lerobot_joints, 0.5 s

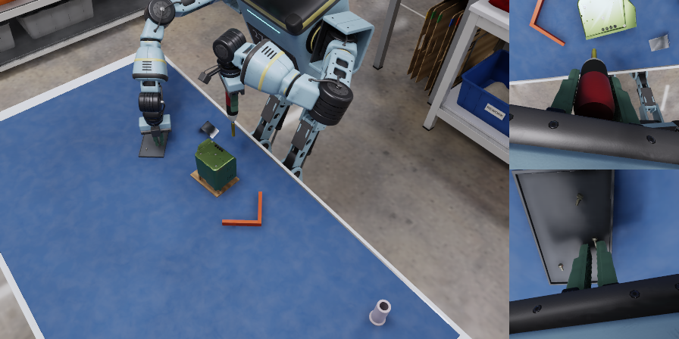R joints 111 9 -136 68 -68 49 171, 551 -121 20, 0 -1 -100, -87 50 0, 9. L joints 123 43 -82 113 -74 102 53, 418 181 368, 0 0 -100, -34 -94 0, 37. Torso joints 460. Base. Camera 1017 1021 1329, -40 -48 -78, -78 63 1
{"right_j1.pos": 110.8, "right_j2.pos": 9.2, "right_j3.pos": -136.0, "right_j4.pos": 68.4, "right_j5.pos": -68.4, "right_j6.pos": 48.9, "right_j7.pos": 170.6, "right_grip.pos": 8, "left_j1.pos": 123.3, "left_j2.pos": 43.1, "left_j3.pos": -81.6, "left_j4.pos": 113.2, "left_j5.pos": -74.0, "left_j6.pos": 102.1, "left_j7.pos": 52.6, "left_grip.pos": 34, "t1.pos": 460.2, "forward.pos": 0.0, "left.pos": 0.0, "turn_left.pos": 0.0}

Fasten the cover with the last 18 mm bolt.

{"right_j1.pos": 110.5, "right_j2.pos": 9.1, "right_j3.pos": -136.1, "right_j4.pos": 68.5, "right_j5.pos": -68.6, "right_j6.pos": 48.6, "right_j7.pos": 171.0, "right_grip.pos": 9, "left_j1.pos": 123.2, "left_j2.pos": 43.0, "left_j3.pos": -81.6, "left_j4.pos": 113.1, "left_j5.pos": -73.9, "left_j6.pos": 102.1, "left_j7.pos": 52.6, "left_grip.pos": 25, "t1.pos": 460.3, "forward.pos": 0.0, "left.pos": 0.0, "turn_left.pos": 0.0}
